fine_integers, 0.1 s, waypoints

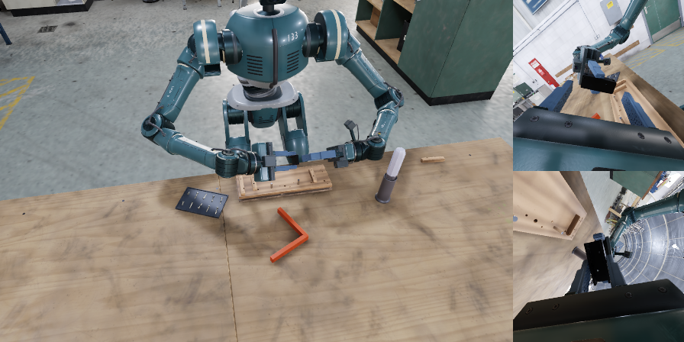R 434 -4 143, -20 94 -27, -71 5 70, 29. L 429 54 142, 0 -100 -1, -71 0 -70, 90. Base. Camera 1138 -212 819, -70 10 -70, 16 99 -2
43416,-405,14273,-10610,20149,16544,2946,42935,5378,14238,7410,-17639,17513,8969,0,0,0

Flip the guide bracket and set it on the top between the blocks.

43416,-405,13873,-11549,21135,15064,0,43256,7352,16238,8130,-17892,16598,9269,1,-25,0
